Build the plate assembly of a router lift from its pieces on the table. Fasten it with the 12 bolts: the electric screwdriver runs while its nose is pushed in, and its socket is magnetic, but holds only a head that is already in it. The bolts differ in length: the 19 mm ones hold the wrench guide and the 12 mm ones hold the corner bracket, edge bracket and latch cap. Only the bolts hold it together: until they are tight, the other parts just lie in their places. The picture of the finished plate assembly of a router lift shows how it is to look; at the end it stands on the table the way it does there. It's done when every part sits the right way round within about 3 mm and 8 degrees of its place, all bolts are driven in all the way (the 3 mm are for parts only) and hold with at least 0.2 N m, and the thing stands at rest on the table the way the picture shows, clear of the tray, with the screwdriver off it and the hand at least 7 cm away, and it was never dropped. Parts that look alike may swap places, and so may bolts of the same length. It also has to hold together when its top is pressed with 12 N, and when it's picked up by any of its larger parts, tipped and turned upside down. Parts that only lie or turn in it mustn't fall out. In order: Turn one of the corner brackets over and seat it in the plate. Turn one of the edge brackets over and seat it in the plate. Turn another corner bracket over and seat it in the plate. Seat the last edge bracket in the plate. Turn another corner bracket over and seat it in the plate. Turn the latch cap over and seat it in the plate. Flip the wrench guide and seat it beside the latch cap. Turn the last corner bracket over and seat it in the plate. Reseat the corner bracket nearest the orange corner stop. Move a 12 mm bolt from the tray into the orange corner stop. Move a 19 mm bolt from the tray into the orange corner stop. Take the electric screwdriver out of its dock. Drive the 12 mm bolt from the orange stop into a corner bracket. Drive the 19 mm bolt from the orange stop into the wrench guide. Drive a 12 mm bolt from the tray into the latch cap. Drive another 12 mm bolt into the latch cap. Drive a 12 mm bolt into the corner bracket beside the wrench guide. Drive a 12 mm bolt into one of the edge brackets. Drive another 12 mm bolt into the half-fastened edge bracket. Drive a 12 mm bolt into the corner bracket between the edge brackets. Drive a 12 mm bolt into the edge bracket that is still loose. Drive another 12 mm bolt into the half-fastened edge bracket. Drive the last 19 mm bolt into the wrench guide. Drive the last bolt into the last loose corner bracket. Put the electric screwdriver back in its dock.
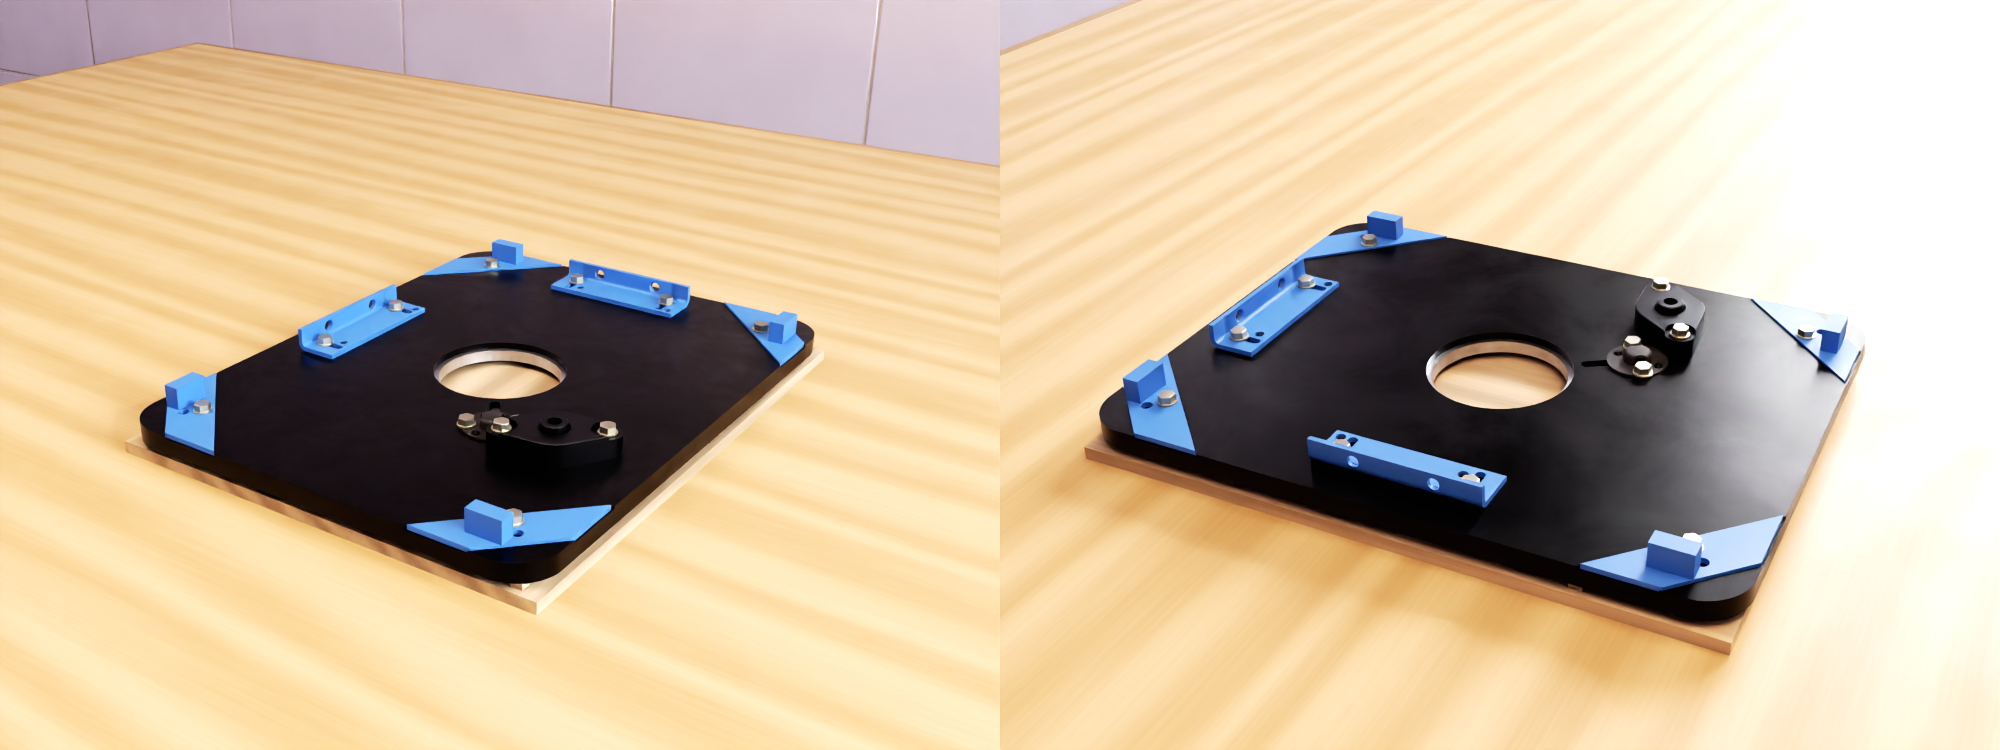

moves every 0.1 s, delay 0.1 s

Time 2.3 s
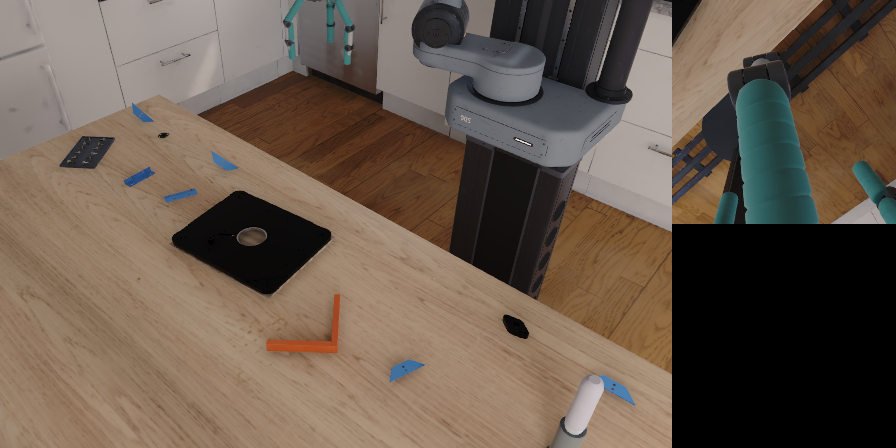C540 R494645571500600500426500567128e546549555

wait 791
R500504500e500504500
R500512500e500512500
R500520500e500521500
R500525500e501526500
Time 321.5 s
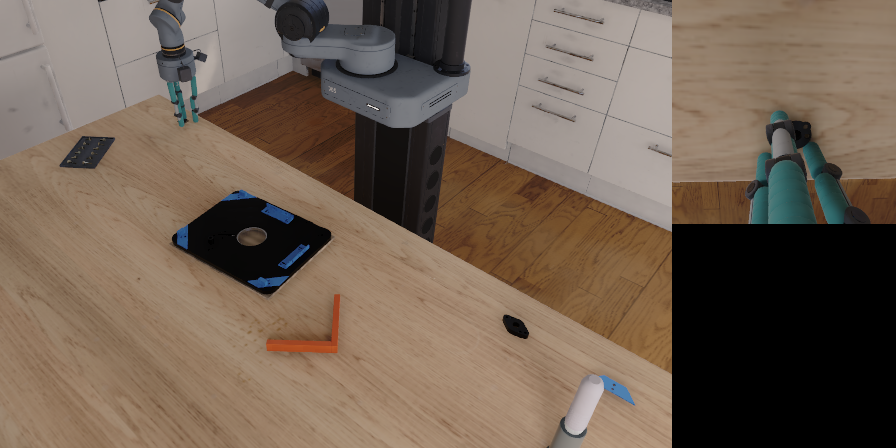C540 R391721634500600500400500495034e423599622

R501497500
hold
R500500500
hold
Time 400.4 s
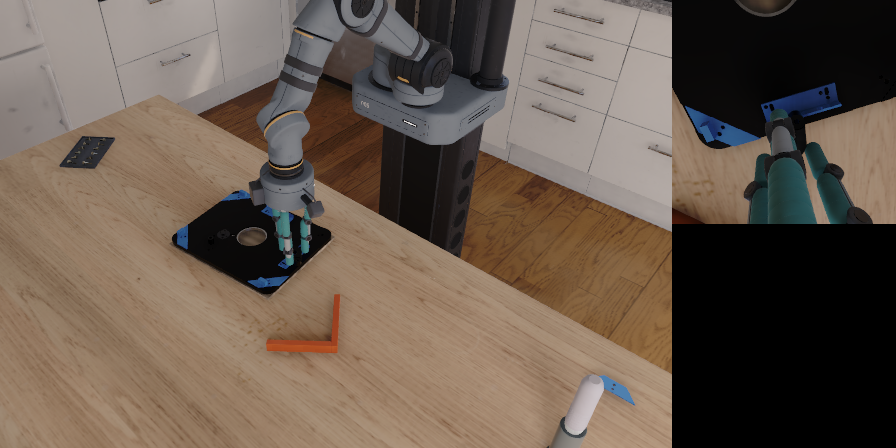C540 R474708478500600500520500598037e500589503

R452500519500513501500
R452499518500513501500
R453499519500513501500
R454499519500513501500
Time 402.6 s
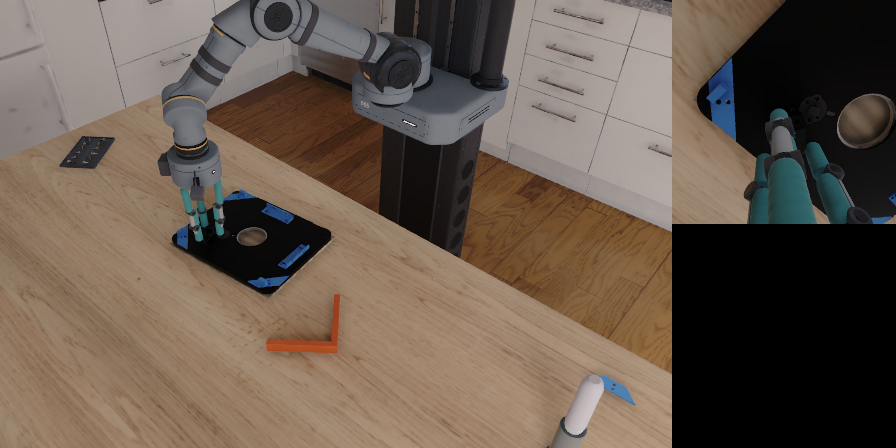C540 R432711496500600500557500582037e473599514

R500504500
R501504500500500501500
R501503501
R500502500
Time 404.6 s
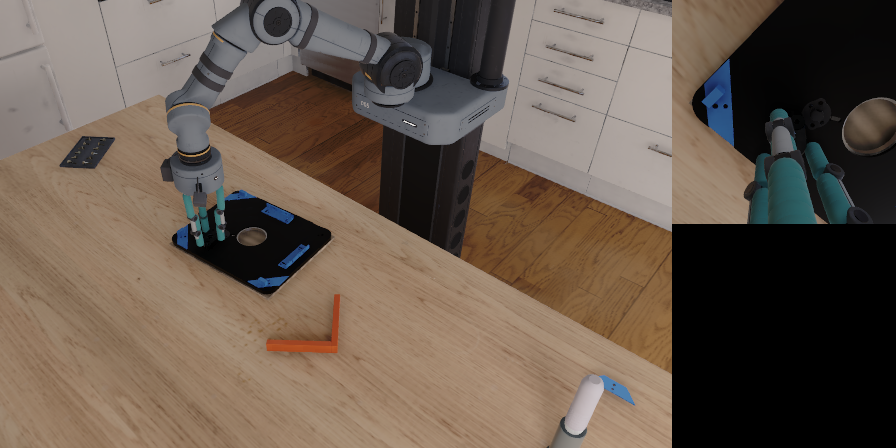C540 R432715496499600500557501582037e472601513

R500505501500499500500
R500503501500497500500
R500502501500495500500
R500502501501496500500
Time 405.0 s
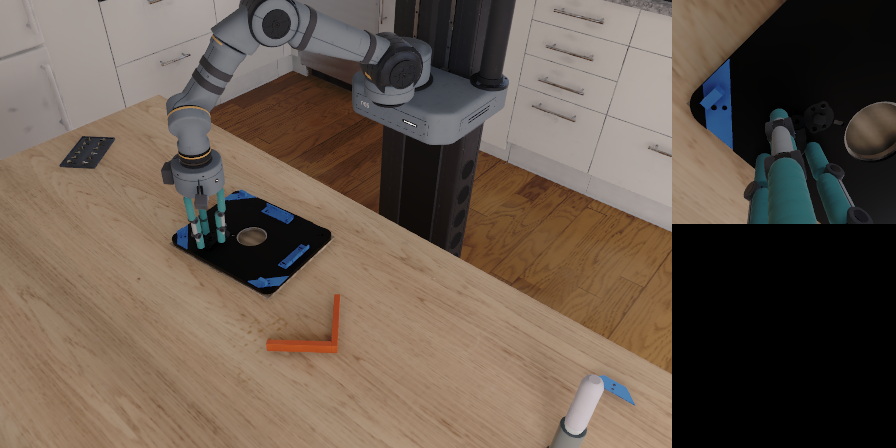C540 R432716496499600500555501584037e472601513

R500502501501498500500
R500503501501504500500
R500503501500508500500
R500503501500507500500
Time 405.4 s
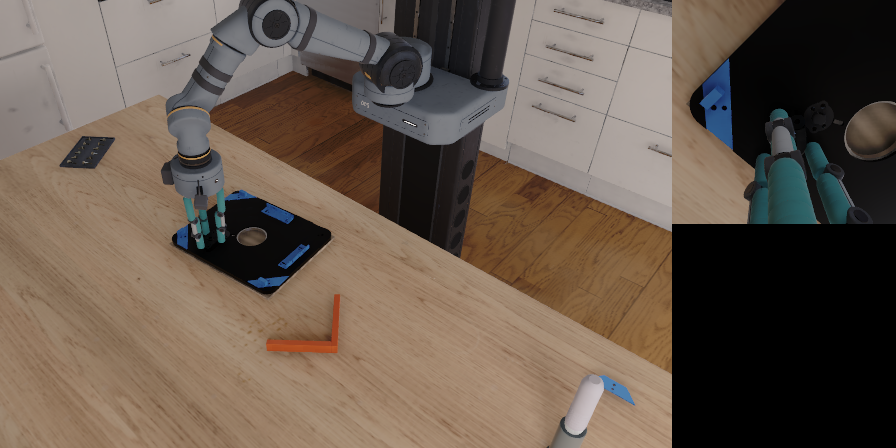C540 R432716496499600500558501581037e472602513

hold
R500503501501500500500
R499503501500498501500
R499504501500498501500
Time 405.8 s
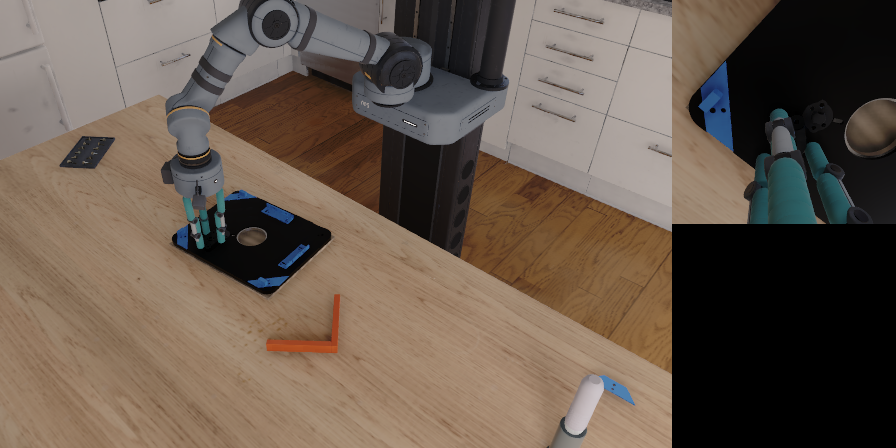C540 R432716496499600500558501581037e472601513

hold
R499504501501499500500
R499500500500500500500
hold
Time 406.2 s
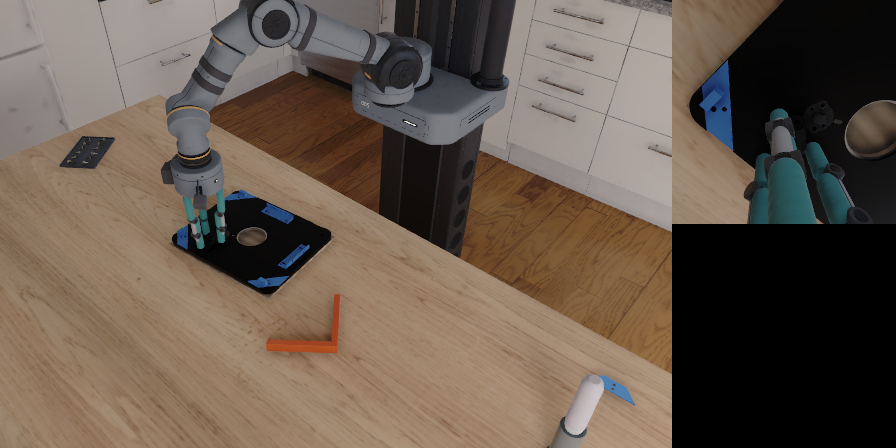C540 R432716496499600500558501582037e472601513

hold
hold
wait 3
R499501500500500500515
R499501500500500500513
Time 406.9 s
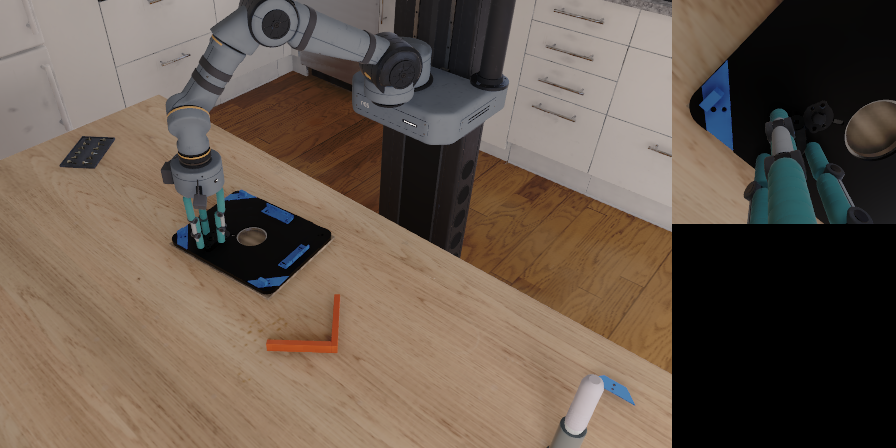C540 R432716496499600500558501582037e472601513

hold
hold
hold
hold
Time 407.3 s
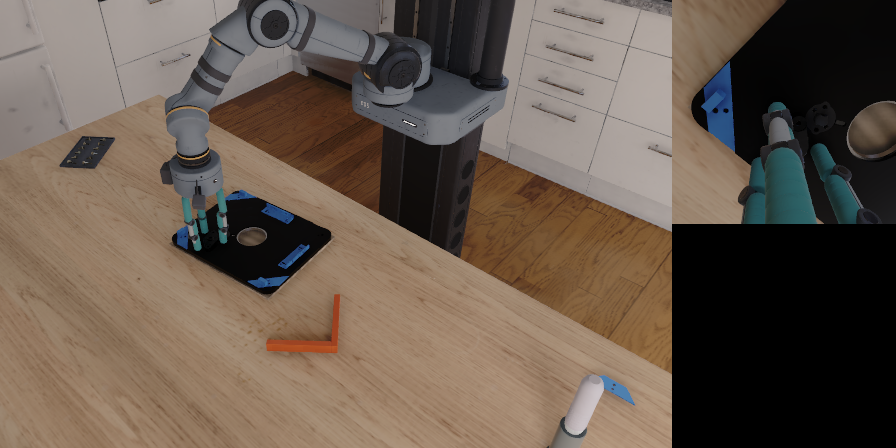C540 R432716496499600500558501582050e471602513

hold
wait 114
R500498500
R500496499
R501492499
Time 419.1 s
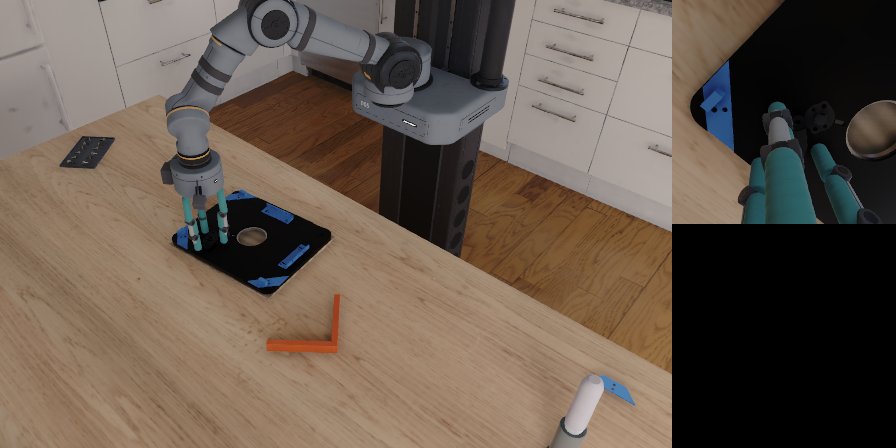C540 R432716496499600500558501582050e472601513

R501489498500498500500
R507488497500493500500
R515488495500486500492
R525491492500477500500
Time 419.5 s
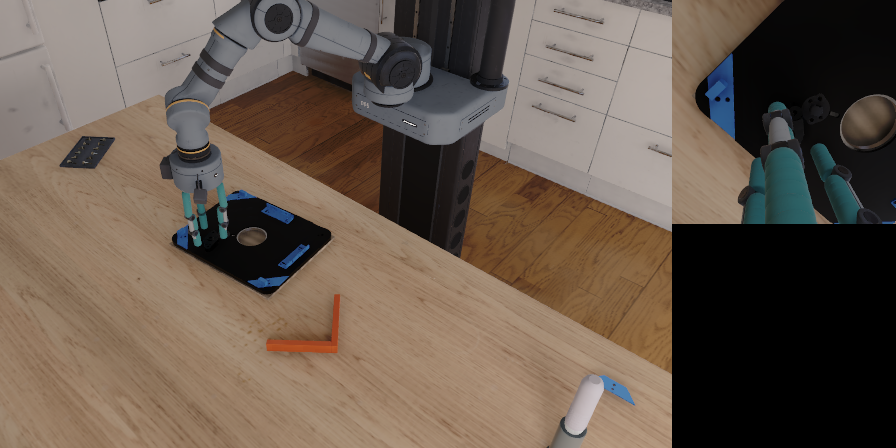C540 R433712495499600499554501584050e474598513

R535495489501469500500
R542498487501462500500
R545500486501458500500
R546501485501457499500
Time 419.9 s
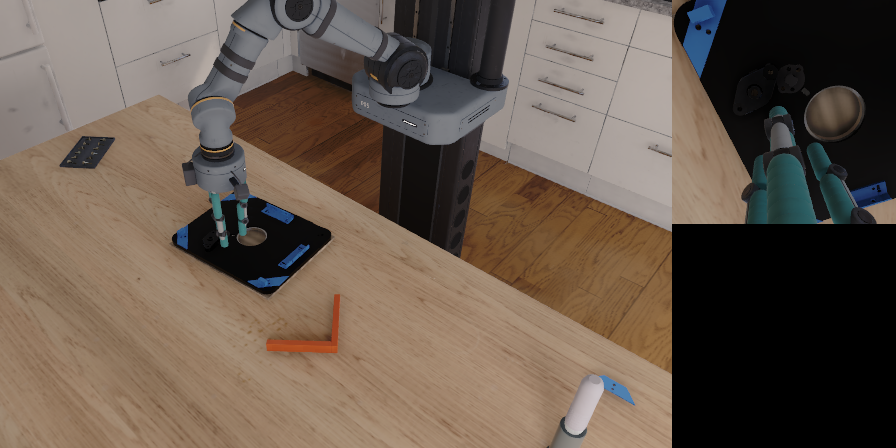C540 R449709490498600499505501600042e486591509

R546501484501456499500
R546502483501456499500
R547502483500456499500
R548500483500456499500
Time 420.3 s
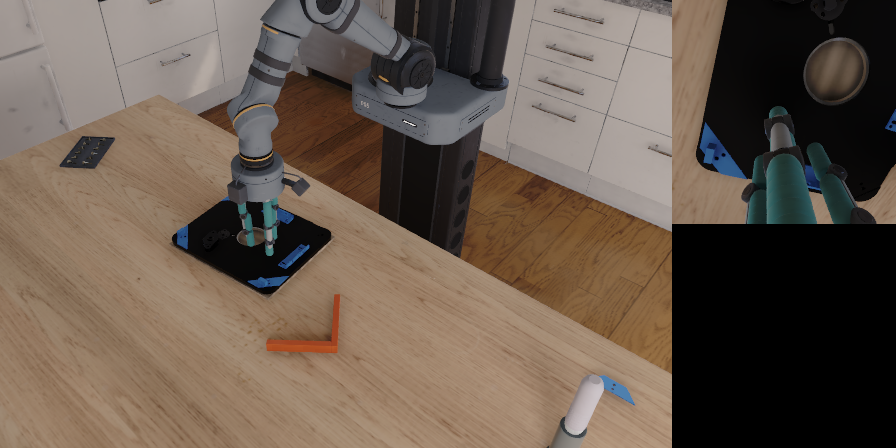C540 R469710482499600500442500582042e497587503

R548499484501456500500
R547500484501456500500
R546500483500456499500
R545500483500457499500
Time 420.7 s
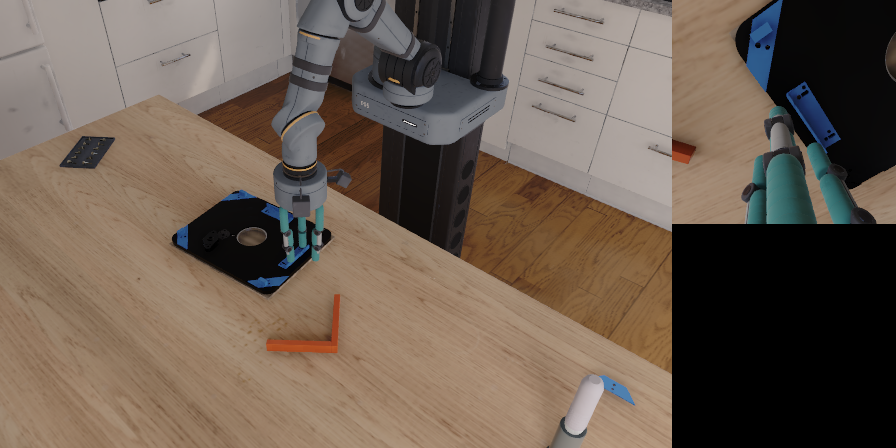C540 R490710475499600500404499528042e510584497

R546500483500457499500
R548500483501456499500
R546500483501456500500
R545500484500456500500
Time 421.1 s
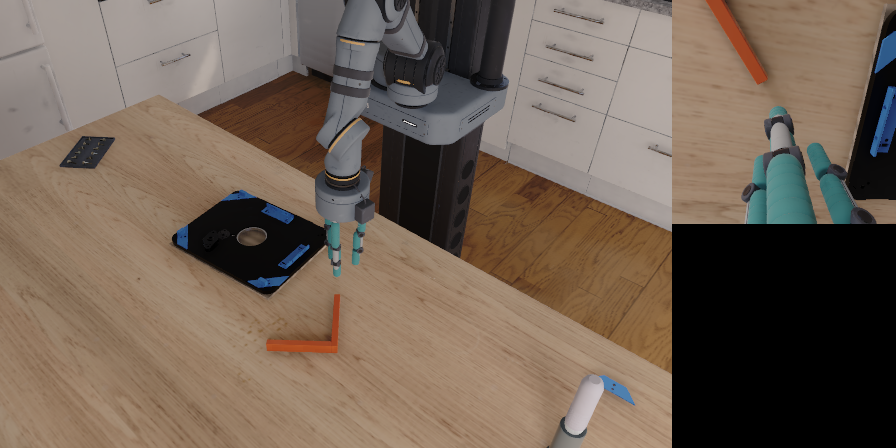C540 R507710468499600500404500471042e520584493

R546501485500456499500
R547502485500456499500
R547502484500456499500
R547501483500456499500
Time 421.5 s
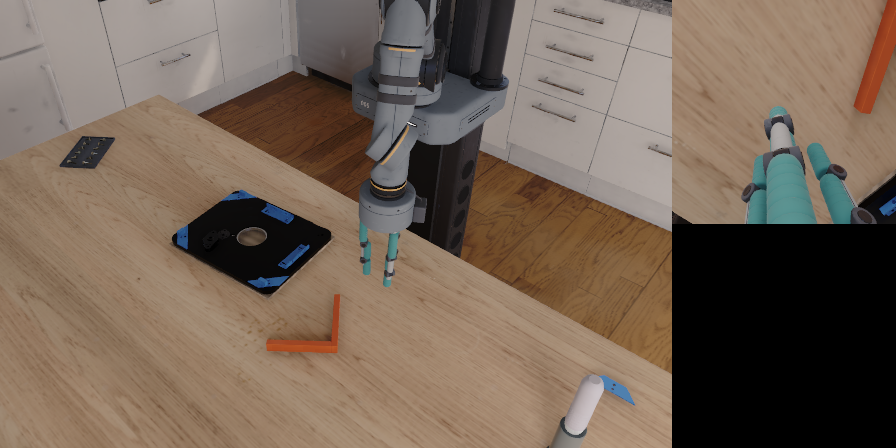C540 R527710461499600501442500418042e534584488

R546501483500457499500
R546501483500457499500
R547500482500456500500e533508495
R547500483500456500500
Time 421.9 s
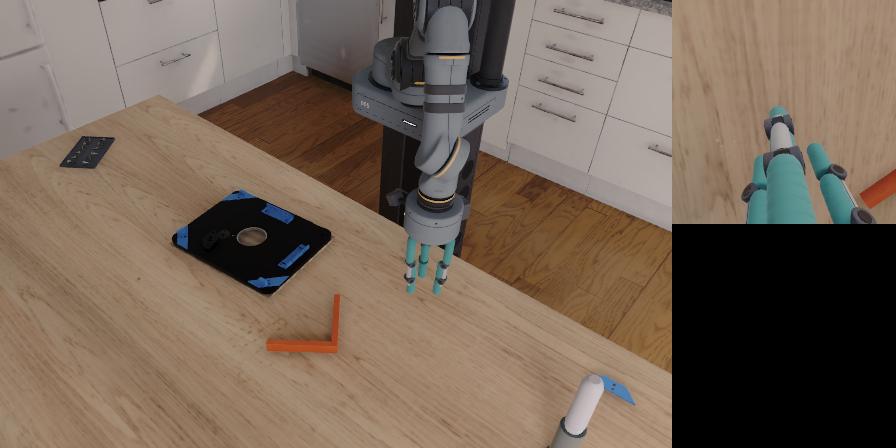C540 R550711453499600501513501401042e551588484

R549501484500456499500
R543501485500460499500
R538501487499464499500
R529500490499472499500
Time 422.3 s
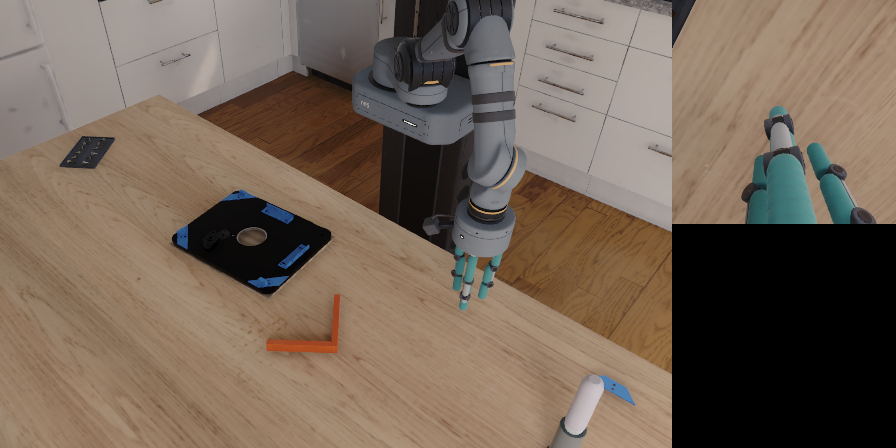C540 R569711446498600501568502427042e562592482

R520500494500481499500
R510500496500490499500
R503500498
hold
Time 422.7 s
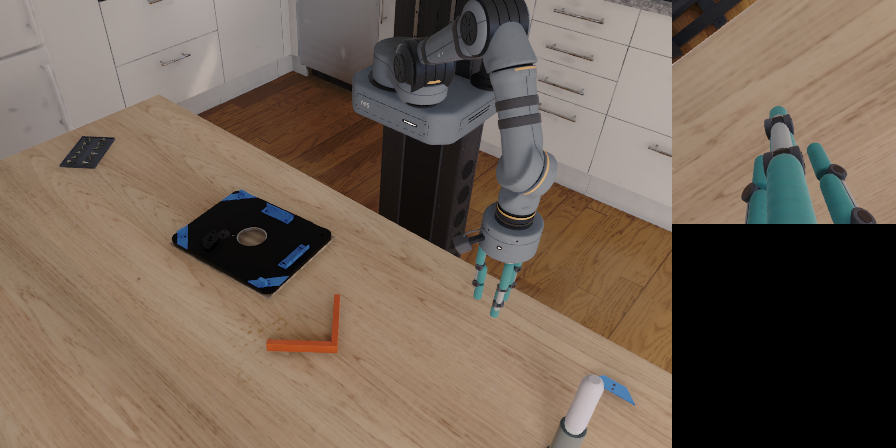C540 R577711444499600500584501446042e565594482

hold
hold
hold
B500504500
B500514500
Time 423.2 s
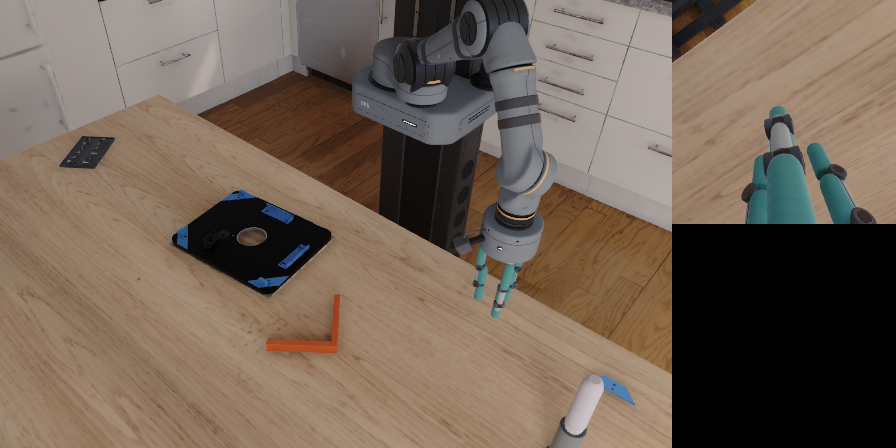C540 R577711443499600500584501446042e565594482

B500528500
B500542500
B500552500
B500559500
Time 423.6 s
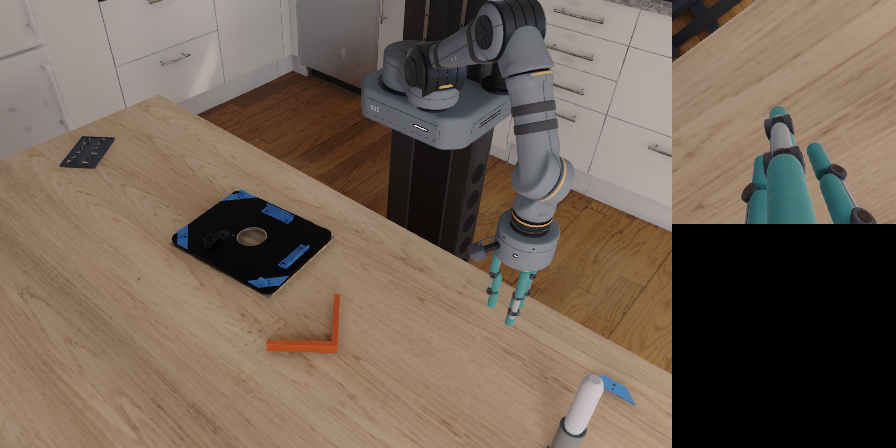C540 R584711437500600500584500446042e573594475

B500562500
B500561500
B500557501
B500549501
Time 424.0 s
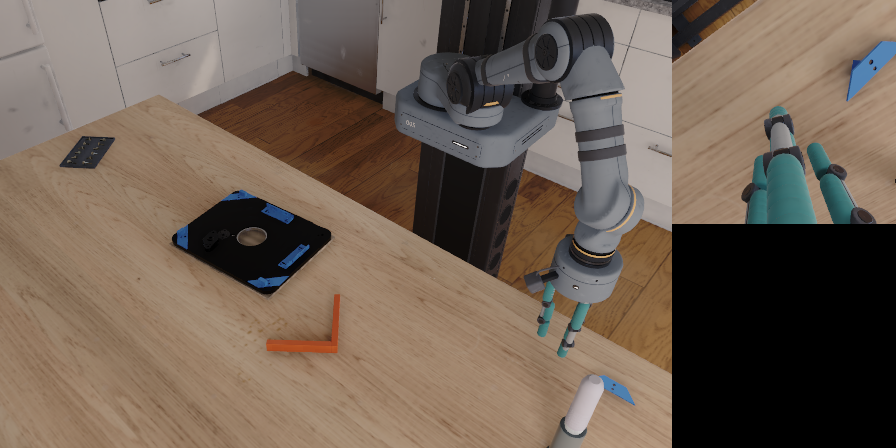C540 R606711417499600500584501446042e597594453

B500538500
B500525500
B500511500
hold
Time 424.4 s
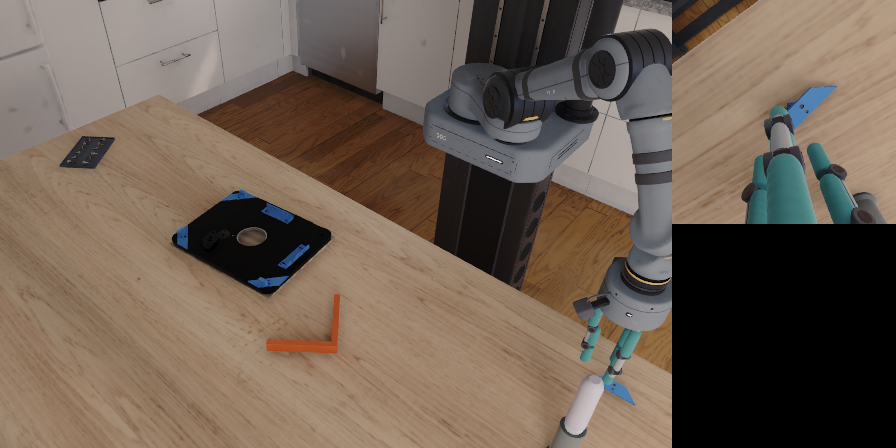C540 R618711406499600500584501446042e606594445

hold
hold
hold
hold
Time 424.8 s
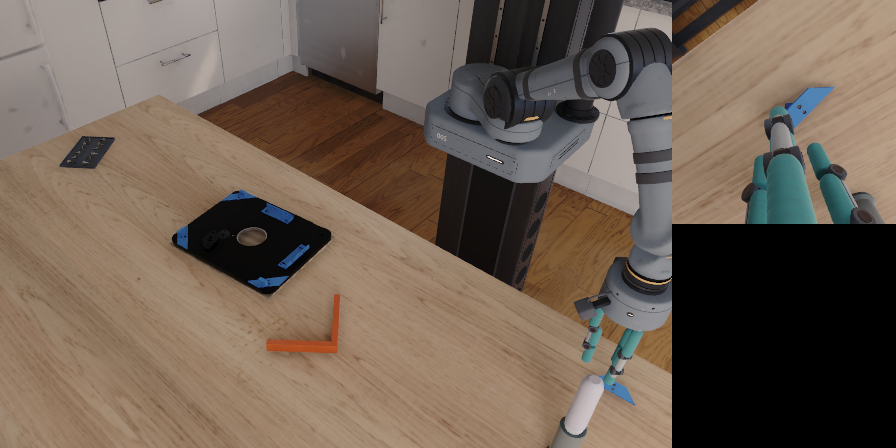C540 R617711407499600500584501446042e605594445

hold
R500500500
hold
hold
hold
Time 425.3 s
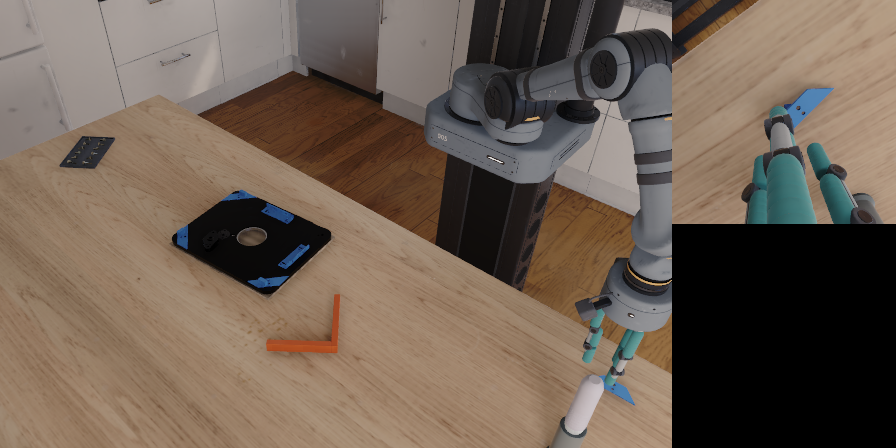C540 R617711407499600500584501446042e606594445

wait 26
R500503500
R500507500
R500512500500499500500
R500516499500498500500
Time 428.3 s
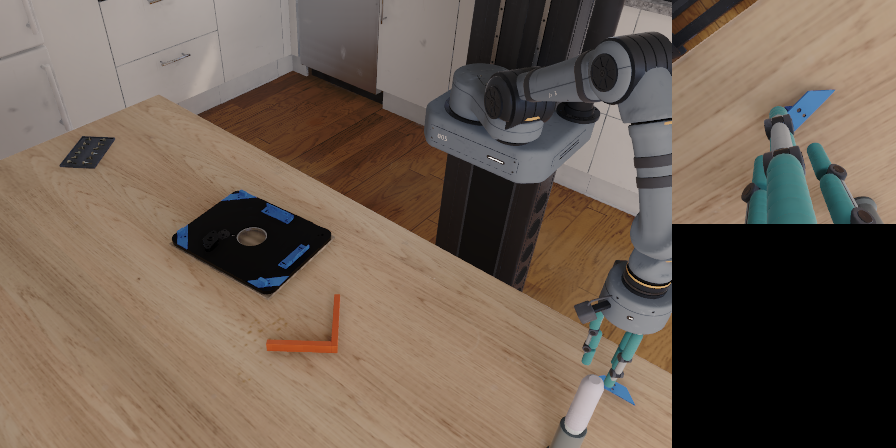C540 R617714407499600500584501446042e606596444

R500516499
R500514500
R500510501
R500506500
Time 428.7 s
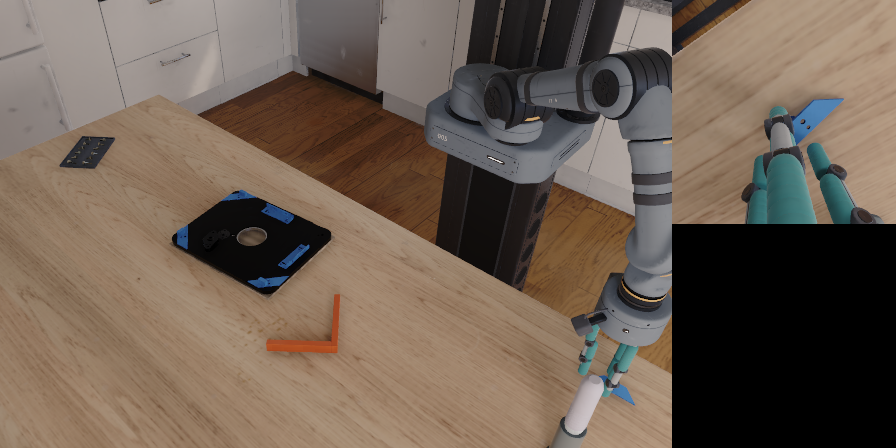C540 R617720407499600500585501448042e607600442

R500503500
hold
hold
R500500500500500500482
hold
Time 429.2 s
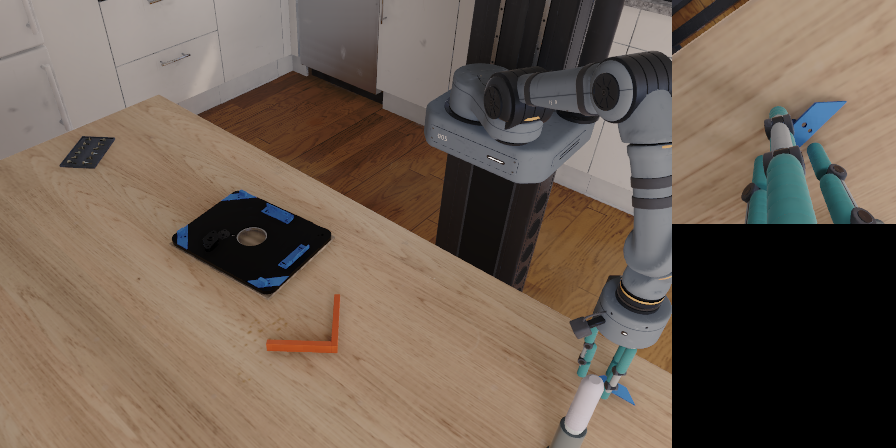C540 R617721407499600500585501448042e607600441

hold
hold
hold
hold
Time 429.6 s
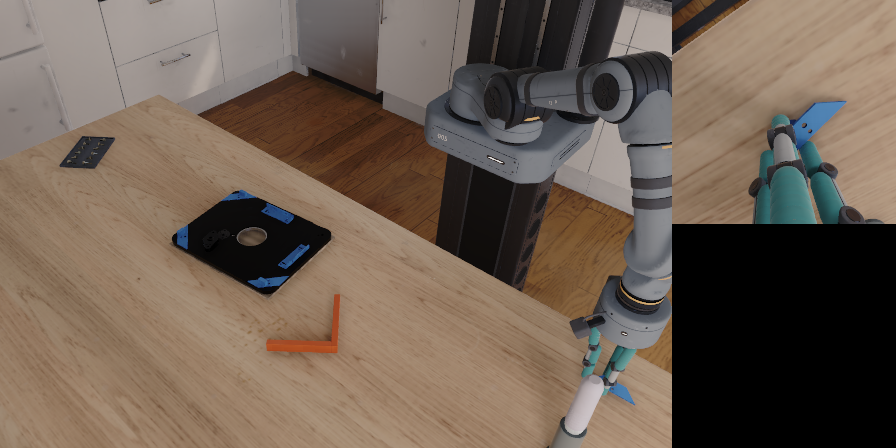C540 R617721407499600500585501448027e607600441

hold
R500498500
R500496500
R500495500
R500496501
hold
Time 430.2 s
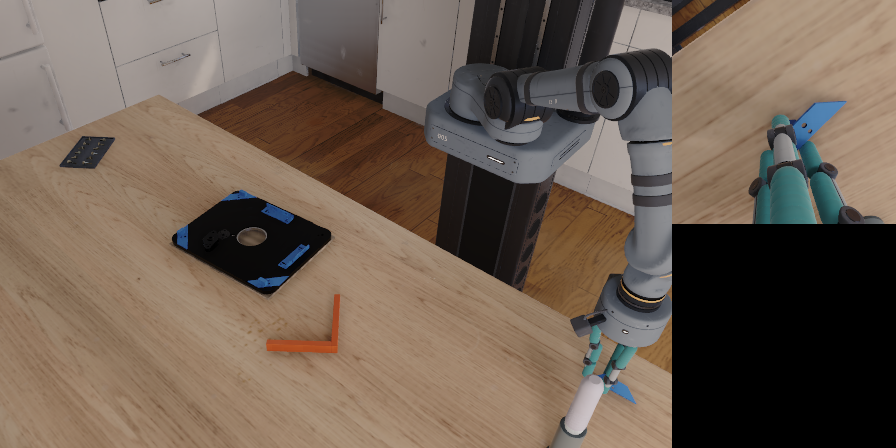C540 R617719407499600500585501448027e606599442

R500499500
hold
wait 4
R500500500500503498500
R500499501499509495500
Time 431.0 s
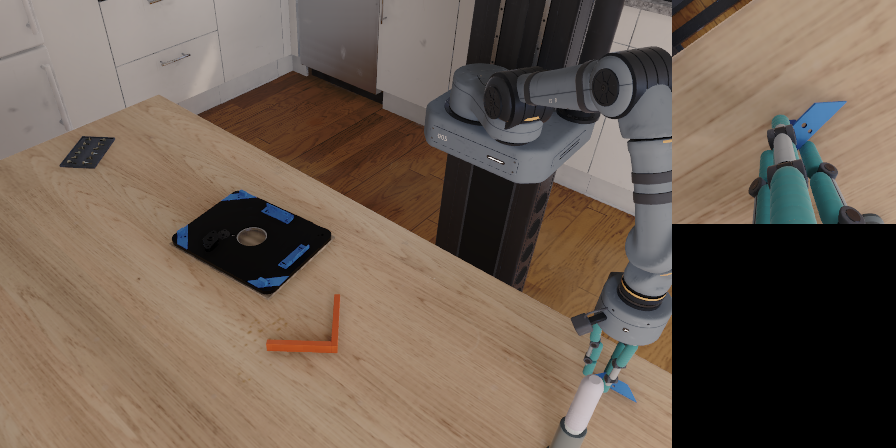C540 R617719407500600500585501447027e606599442

R501498502499518490500
R502497502500527485500
R501497502502533481500
R501496501504536478500e458499498
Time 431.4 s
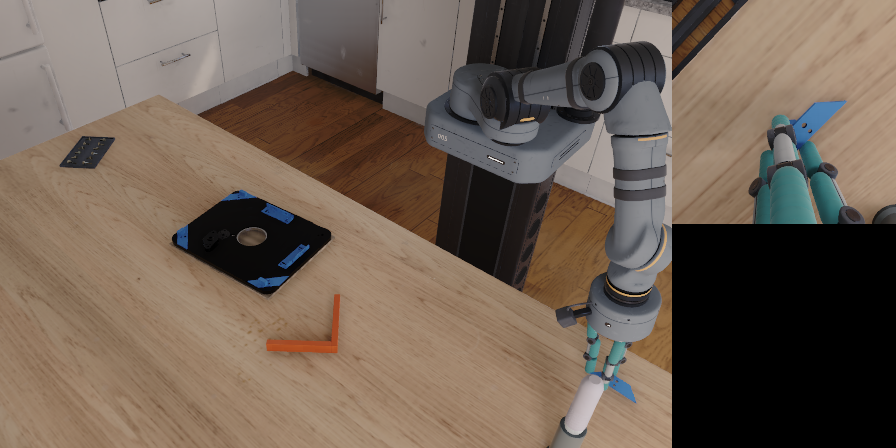C540 R618718408516599497563488424027e597596442

R501496500507537477500e453505500
R501496501511539475500
R502495501514539472500e452516501
R503493499516537471500
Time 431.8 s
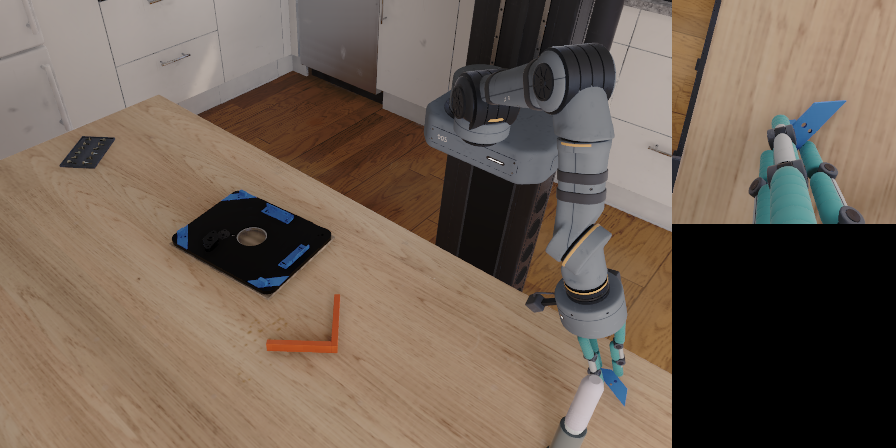C540 R619717408544589491508487401027e578600442

R502491499520535471500
R502488498523533470500
R502486498526531470500
R500484498528528469500
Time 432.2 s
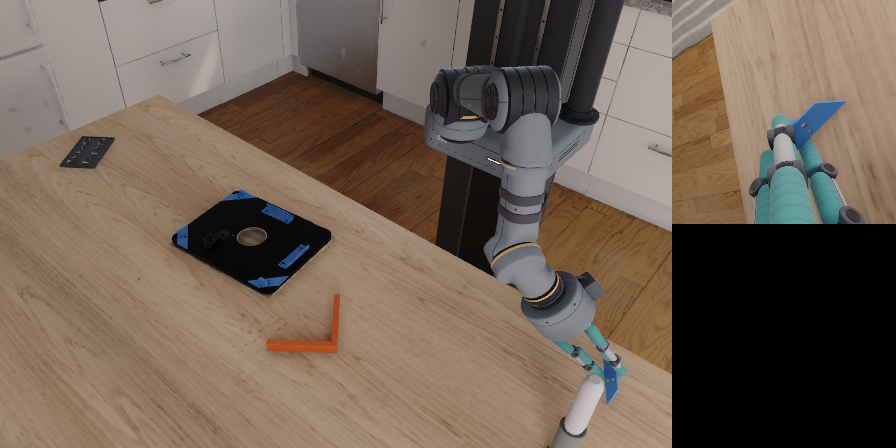C540 R620713408572568485459523412027e564608439

R499484497531525469500
R499487496532521469500
R499490497534518468500
R498495497535514468500
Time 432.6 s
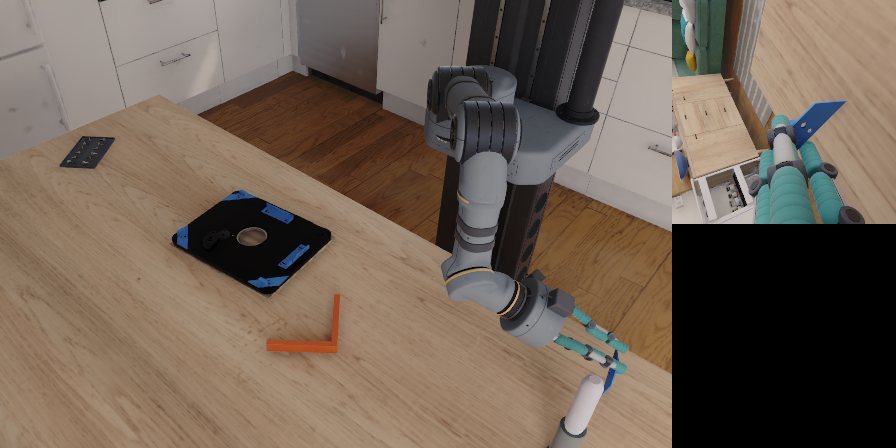C540 R620707407590539481457576452027e553624435

R497499497533510471500
R497504498527507476500
R498506499519504483500
R496507500510502493500
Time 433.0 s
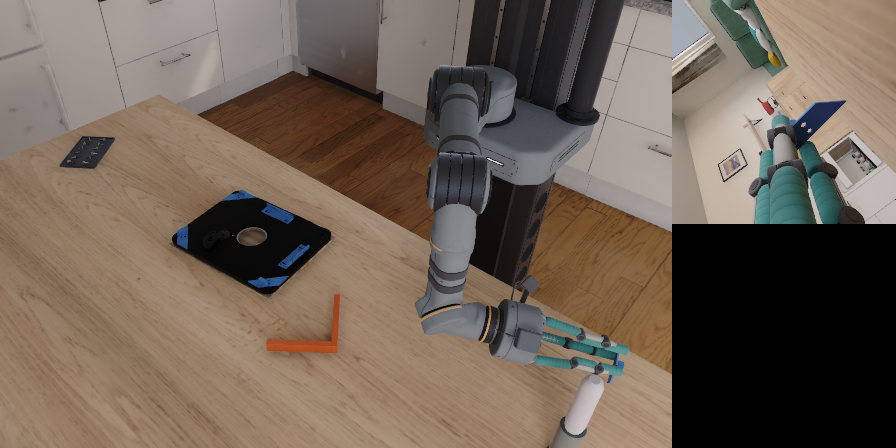C540 R618707406597513480485599493027e549640435

R493507501504501501500
R489507502501500505500
R487507503501500506500
R486510504501500506500
